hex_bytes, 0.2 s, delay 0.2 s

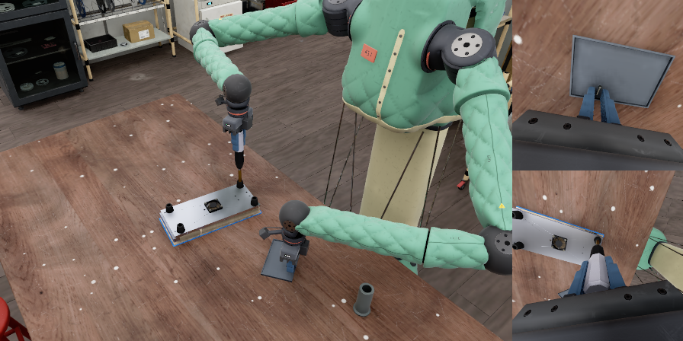R -57 839 1200, 0 100 0, 51 0 86, 29. L 106 1046 857, 0 100 0, 33 0 94, 12. Base. Camera 1061, 0 62 78, 100 0 0

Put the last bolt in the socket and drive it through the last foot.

7FD7FB804800800800D3E800800800800800800E25800800800
